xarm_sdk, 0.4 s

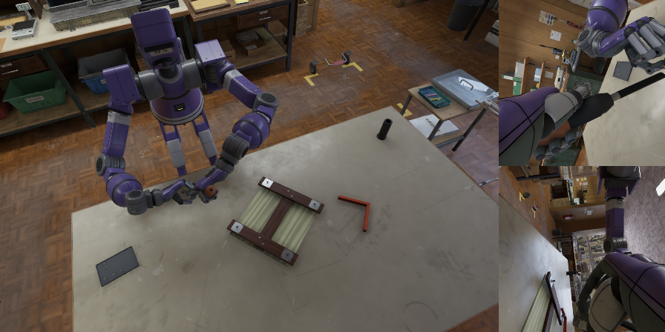R 535 -48 166, 40 70 -59, -65 67 35, 0, tips 18 39 106, 19 52 108, 7 44 64, -10 43 57. L 670 -16 281, 61 -18 -77, 9 98 -16, 0, tips 66 -96 79, 21 -30 73, 5 -26 65, -11 -25 60. Base. Camera 1178 -22 1119, -59 18 -79, 35 93 -5
right.set_servo_cartesian([535.1, -48.4, 166.2, 149.3, 46.8, -159.2])
right.set_gripper_position(0)
right.move_thumb(18.0, 39.4, 106.3)
right.move_index(19.2, 51.9, 107.9)
right.move_middle(6.8, 44.2, 64.3)
right.move_ring(-9.8, 42.8, 56.7)
left.set_servo_cartesian([669.5, -16.3, 281.2, -168.2, 38.2, -178.0])
left.set_gripper_position(0)
left.move_thumb(65.6, -95.6, 78.7)
left.move_index(21.4, -29.6, 72.7)
left.move_middle(5.4, -25.7, 65.3)
left.move_ring(-10.7, -24.9, 60.1)
base.move(0.0, 0.0, 0.0)

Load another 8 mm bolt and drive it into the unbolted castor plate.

right.set_servo_cartesian([534.5, -44.6, 166.4, 149.4, 48.1, -158.0])
right.move_thumb(18.8, 42.5, 104.9)
right.move_index(19.6, 48.1, 105.6)
right.move_middle(6.7, 43.8, 64.3)
right.move_ring(-9.8, 42.1, 56.9)
left.set_servo_cartesian([667.3, -17.5, 279.4, -168.3, 38.0, -178.1])
left.move_thumb(64.3, -96.3, 79.8)
left.move_index(21.4, -29.6, 68.6)
left.move_middle(5.7, -28.9, 60.6)
left.move_ring(-10.8, -28.0, 55.3)
base.move(-0.3, 0.2, 0.0)
